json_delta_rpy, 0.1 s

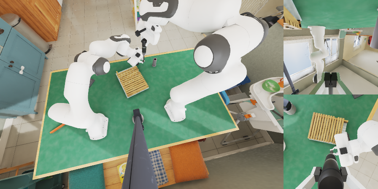R 511 -160 358, -18 36 -92, 89 46 0, 36. L 518 -153 138, -76 -64 -7, 64 -77 0, 3. Camera -105 -11 887, 35 -7 -93, -21 -98 0

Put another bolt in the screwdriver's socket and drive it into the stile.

{"right": {"position": {"x": 0.3, "y": 0.2, "z": 2.1}, "rotation": {"roll": -0.1, "pitch": 0.2, "yaw": -1.1}, "grip": 0.00}, "left": {"grip": 0.07}}
